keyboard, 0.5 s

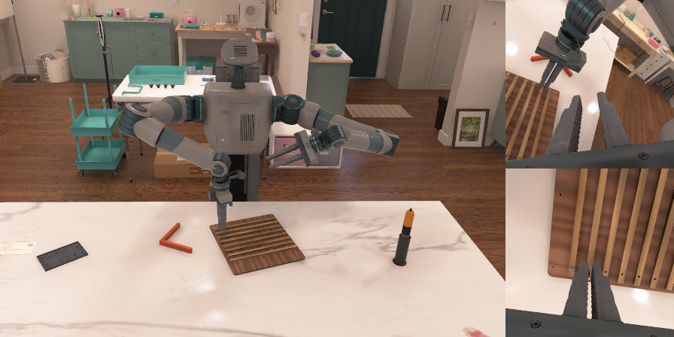R -91 968 1429, 2 100 2, 36 1 -93, 6. L 89 747 1532, -91 42 -3, -32 -65 69, 24. Base. Camera 1775, 1 45 89, 100 -3 0

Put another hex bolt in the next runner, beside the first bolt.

R> f3 x6
